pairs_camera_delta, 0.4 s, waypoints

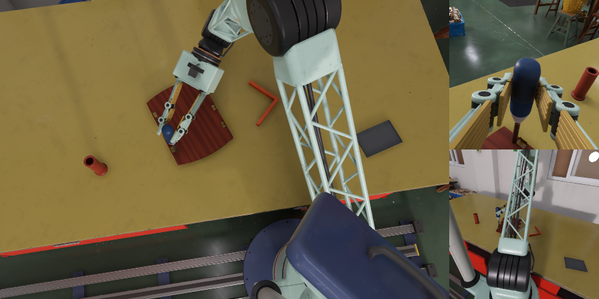R -168 -56 1093, -46 86 22, -86 -49 15, 35. Base. Camera 1235, -1 -30 -95

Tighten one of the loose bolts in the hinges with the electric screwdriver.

position x=-4 y=+0 z=+1 rotation rx=+0.0 ry=+0.1 rz=-0.1 grip=-10 | base forward=+0 left=+0 turn_left=+0.0
